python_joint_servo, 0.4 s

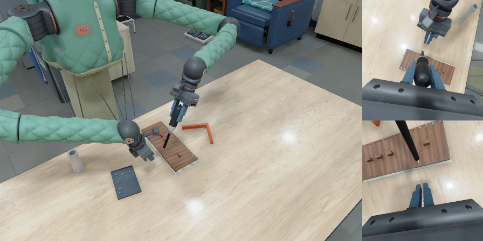R joints 81 42 -104 106 -91 53 -24, 713 -80 825, -2 38 -93, 100 -7 -5, 6. L joints 71 44 -76 111 -91 70 -22, 723 56 980, 0 -47 -88, -100 -7 4, 32. Torso joints 707. Base. Camera 1422 -450 1693, -61 46 -65, 62 78 -2
right.servo_j([1.415, 0.739, -1.820, 1.859, -1.590, 0.920, -0.422])
right.gripper.move(0.006)
left.servo_j([1.240, 0.760, -1.321, 1.933, -1.582, 1.226, -0.389])
left.gripper.move(0.032)
torso.move(0.707)
base.move(0.000, 0.000, 0.000)

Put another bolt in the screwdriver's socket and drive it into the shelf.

right.servo_j([1.502, 0.714, -1.913, 1.858, -1.570, 1.171, -0.038])
right.gripper.move(0.008)
left.servo_j([1.324, 0.728, -1.378, 1.926, -1.640, 1.402, 0.109])
left.gripper.move(0.000)
torso.move(0.705)
